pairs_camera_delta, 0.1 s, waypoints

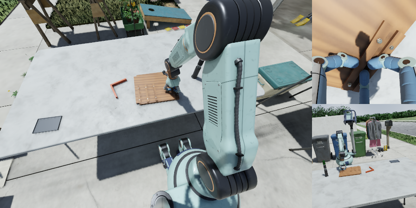R 126 -107 776, 14 43 89, 98 -21 -5, 17, tips 0 -19 132, 13 9 131, -13 9 131. Base. Head -14 62. Camera 650, 0 -47 -88

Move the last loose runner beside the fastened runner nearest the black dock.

position x=+0 y=+1 z=+0 rotation rx=-0.1 ry=+0.0 rz=+0.0 grip=-4 thumb thumb_x=+0 thumb_y=+2 thumb_z=-1 index index_x=-1 index_y=-2 index_z=-1 middle middle_x=+0 middle_y=-1 middle_z=+0 | base forward=+0 left=+0 turn_left=+0.0 | head pan=-0.1 tilt=-0.1
